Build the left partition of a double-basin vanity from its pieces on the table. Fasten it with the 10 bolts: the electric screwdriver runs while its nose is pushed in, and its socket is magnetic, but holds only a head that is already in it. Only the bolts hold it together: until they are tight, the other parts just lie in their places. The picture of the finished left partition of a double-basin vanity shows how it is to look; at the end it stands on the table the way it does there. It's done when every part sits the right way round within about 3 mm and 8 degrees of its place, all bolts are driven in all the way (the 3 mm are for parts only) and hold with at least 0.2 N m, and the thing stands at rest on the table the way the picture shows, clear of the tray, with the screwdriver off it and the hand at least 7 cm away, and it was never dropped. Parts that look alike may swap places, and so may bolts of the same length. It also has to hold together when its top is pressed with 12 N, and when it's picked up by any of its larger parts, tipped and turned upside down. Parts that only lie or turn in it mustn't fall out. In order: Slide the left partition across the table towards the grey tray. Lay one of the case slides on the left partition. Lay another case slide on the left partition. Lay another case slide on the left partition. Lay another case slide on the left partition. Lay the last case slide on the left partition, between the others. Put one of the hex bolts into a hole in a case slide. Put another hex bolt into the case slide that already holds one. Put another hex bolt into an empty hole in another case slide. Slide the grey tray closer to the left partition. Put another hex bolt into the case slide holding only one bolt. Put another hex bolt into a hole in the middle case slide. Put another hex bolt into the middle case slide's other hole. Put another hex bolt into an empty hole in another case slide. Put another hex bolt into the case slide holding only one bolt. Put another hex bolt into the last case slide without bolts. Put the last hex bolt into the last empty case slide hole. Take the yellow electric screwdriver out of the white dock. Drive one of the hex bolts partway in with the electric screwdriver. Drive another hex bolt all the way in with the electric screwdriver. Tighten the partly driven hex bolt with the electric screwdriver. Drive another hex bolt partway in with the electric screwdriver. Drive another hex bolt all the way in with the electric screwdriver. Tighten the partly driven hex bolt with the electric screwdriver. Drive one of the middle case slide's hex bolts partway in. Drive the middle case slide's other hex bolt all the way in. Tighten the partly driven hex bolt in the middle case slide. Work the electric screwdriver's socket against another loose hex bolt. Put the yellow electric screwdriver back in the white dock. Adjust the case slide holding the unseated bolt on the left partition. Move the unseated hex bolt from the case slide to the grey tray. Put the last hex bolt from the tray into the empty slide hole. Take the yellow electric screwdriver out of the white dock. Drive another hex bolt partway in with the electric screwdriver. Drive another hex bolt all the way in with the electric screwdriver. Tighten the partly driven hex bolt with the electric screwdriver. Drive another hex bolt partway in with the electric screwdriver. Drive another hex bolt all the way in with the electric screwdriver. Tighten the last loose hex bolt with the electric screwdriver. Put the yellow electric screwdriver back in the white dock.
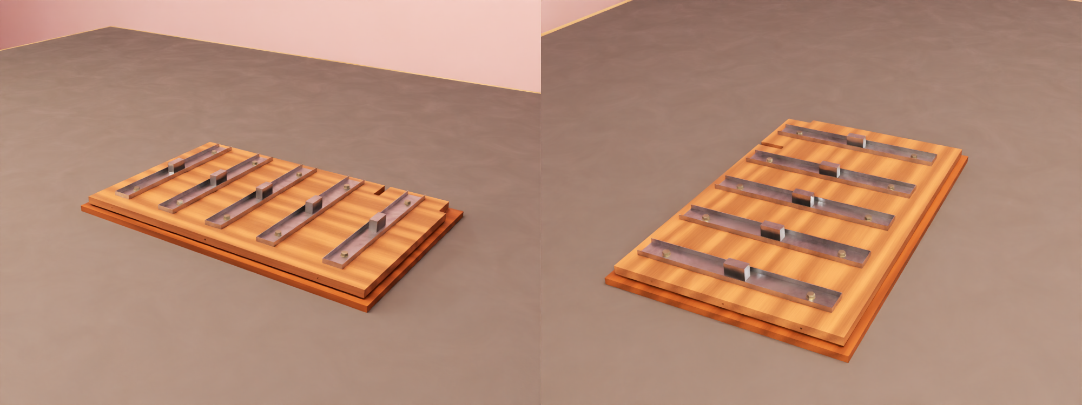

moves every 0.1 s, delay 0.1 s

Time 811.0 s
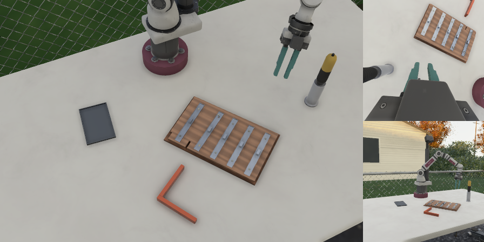C556 R575735448478592466403484520022

R460516479511505498500
R460516480510506497500
R458517480509507495500
R456518480509509494500
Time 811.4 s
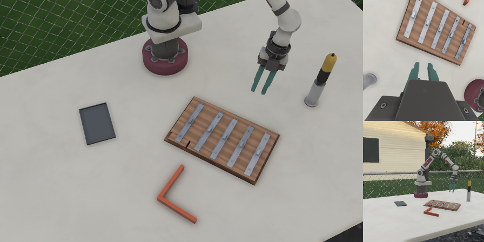C556 R559742440480596481404484523022

R457518480507509493500
R457517480505510493500
R457516480504511493500
R461515479503511493500
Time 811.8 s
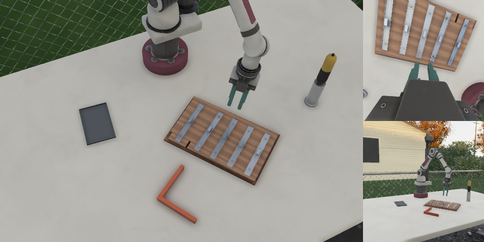C556 R538750430490599496407492537022

R467514478502511494500
R474513479501510496500
R482513483500507497500
R490511488499504498500
